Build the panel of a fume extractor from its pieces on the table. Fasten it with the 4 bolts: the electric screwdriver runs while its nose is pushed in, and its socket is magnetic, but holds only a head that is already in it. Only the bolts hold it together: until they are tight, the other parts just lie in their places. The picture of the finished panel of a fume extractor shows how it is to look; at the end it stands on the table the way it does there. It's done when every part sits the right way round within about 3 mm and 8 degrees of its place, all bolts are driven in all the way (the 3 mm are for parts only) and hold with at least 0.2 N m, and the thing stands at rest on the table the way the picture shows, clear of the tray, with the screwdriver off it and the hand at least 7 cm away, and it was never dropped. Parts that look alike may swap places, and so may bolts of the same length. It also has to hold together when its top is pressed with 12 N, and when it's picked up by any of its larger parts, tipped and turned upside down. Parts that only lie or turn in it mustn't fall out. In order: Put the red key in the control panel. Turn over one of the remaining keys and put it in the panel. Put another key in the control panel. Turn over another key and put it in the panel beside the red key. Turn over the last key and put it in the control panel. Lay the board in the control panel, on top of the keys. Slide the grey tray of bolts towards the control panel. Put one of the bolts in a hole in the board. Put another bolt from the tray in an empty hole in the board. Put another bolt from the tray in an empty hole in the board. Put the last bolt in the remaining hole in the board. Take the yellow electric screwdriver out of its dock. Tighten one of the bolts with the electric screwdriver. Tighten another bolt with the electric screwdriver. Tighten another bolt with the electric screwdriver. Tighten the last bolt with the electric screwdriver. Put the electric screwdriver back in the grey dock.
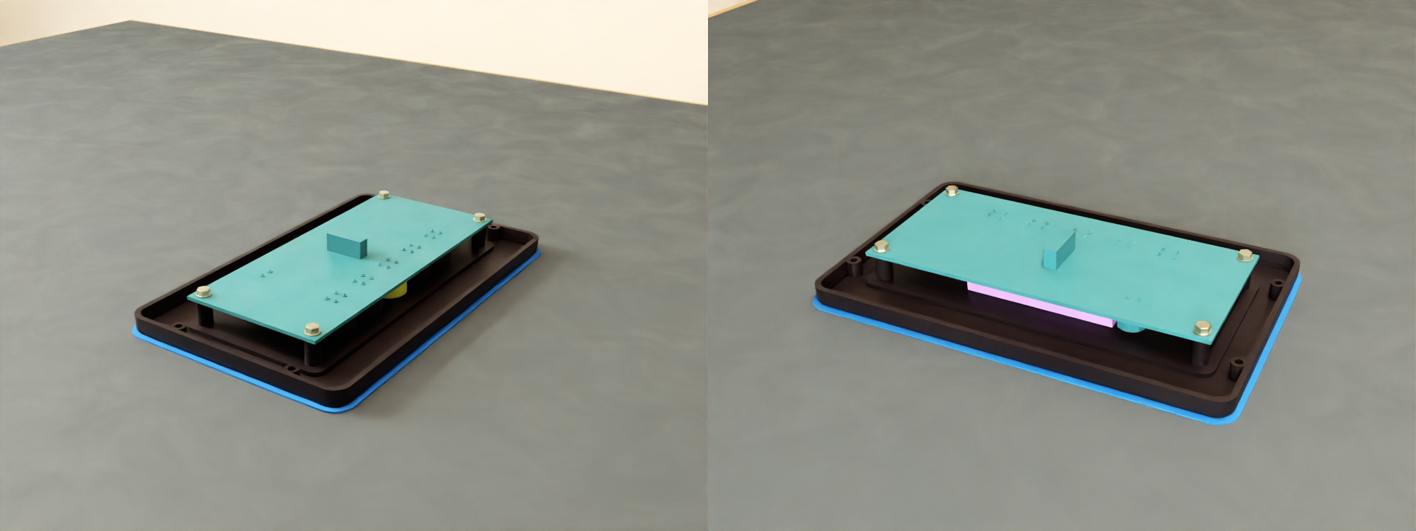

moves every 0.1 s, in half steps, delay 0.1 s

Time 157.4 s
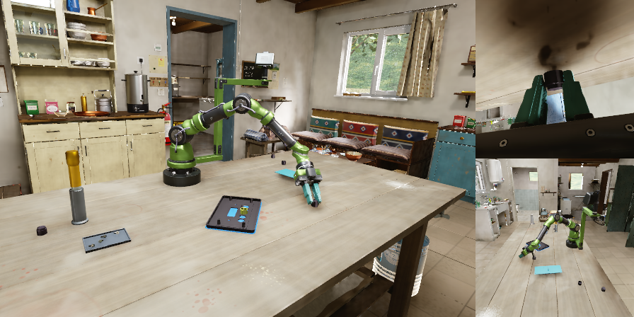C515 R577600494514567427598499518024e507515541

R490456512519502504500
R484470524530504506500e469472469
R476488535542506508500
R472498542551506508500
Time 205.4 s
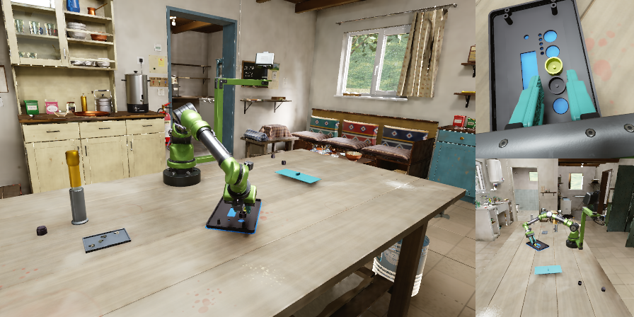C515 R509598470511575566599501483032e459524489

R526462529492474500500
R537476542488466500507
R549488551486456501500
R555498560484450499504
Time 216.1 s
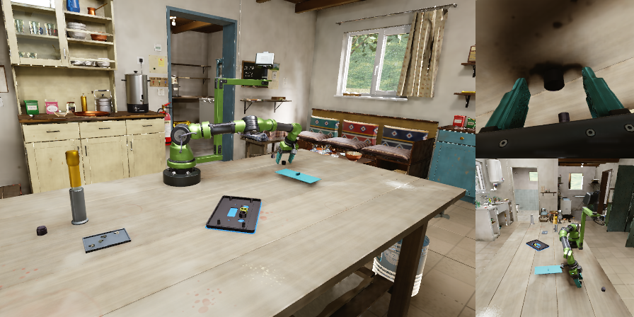C515 R571603643487591540405500470061e517542572

R500502500500500500460
R500500500500500500460
R500500500500500500466
hold
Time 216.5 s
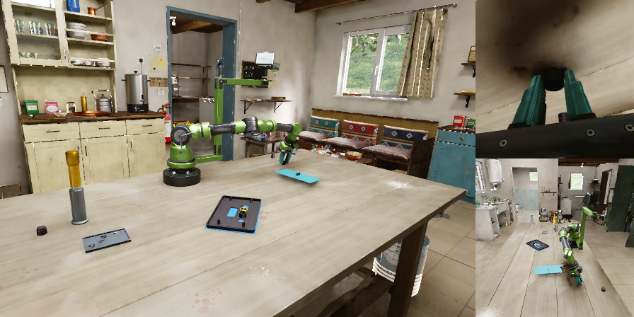C515 R571604643487591540405500470024e517543572

hold
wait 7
R500496500
R500490500
R500480498
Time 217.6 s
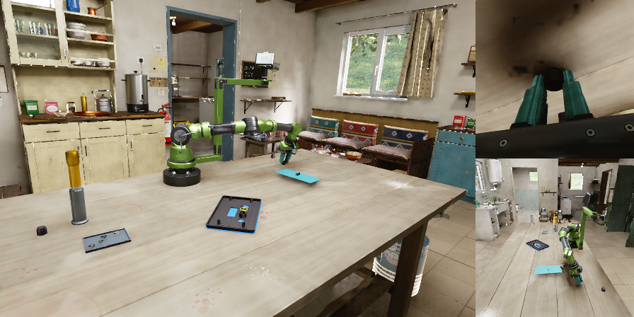C515 R571603643487591540405500470024e517543572

R501468496500502500500
R503460483500508500500
R506458468500516500500
R506466446500526500500
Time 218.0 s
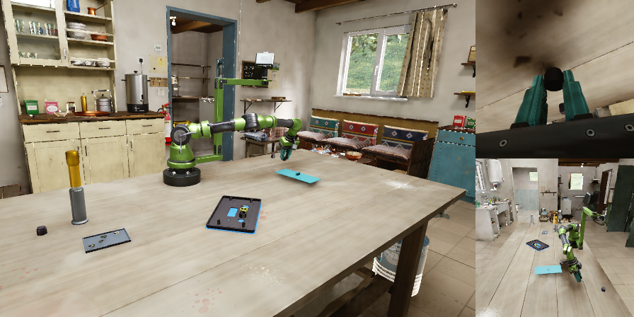C515 R572596640489591541404500474024e517538570

R508478425500538500500
R508486407500548502500
R508490394500552502500e474462391
R506496389500556500500
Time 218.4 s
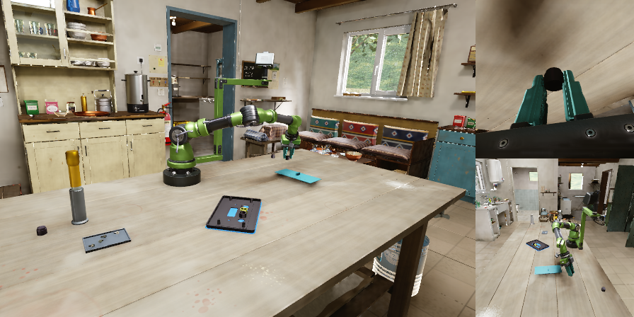C515 R573591623502591542400500504024e515529551

R502500385500556500500
R497502384500556502500
R495502385500556502500
R491502385500558502500
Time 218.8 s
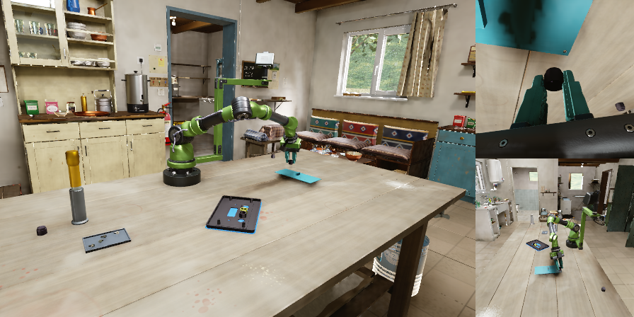C515 R573591598519590538410500544024e506520530

R488502388498558500500e442456452
R482504389498556500500
R477502393500556502500
R472500391500558502500
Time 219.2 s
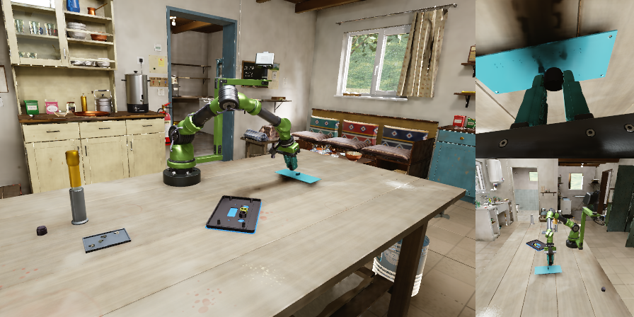C515 R570592574533590527436500577024e493510520

R472500389500558500500
R474500389500558500500
R472502391500558500500
R468500392498556502500
